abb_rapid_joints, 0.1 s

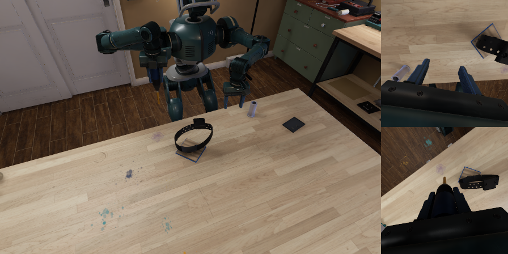R joints 133 62 -103 99 -66 111 -121, 398 -332 1135, 0 -1 -100, 34 94 -1, 38. L joints 99 4 -87 60 -86 95 39, 548 -7 999, 4 -2 -100, -29 -96 0, 64. Torso joints 343. Base. Camera 1221 -499 1691, -64 26 -72, 37 93 0
T_ROB_R: MoveAbsJ [133.0,61.7,-103.2,98.8,-65.9,111.5,-120.9], vmax, fine, tool0;
T_ROB_R: g_MoveTo 37.7;
T_ROB_L: MoveAbsJ [98.8,4.1,-87.2,59.6,-85.6,95.3,39.1], vmax, fine, tool0;
T_ROB_L: g_MoveTo 64.3;
Set_torso [342.7];
Set_base [0.0,0.0,0.0];

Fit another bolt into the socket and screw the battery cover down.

T_ROB_R: MoveAbsJ [133.1,61.8,-103.1,98.8,-65.9,111.6,-120.9], vmax, fine, tool0;
T_ROB_R: g_MoveTo 27.7;
T_ROB_L: MoveAbsJ [98.8,4.1,-87.2,59.7,-85.7,95.3,39.2], vmax, fine, tool0;
Set_base [0.4,22.3,0.0];
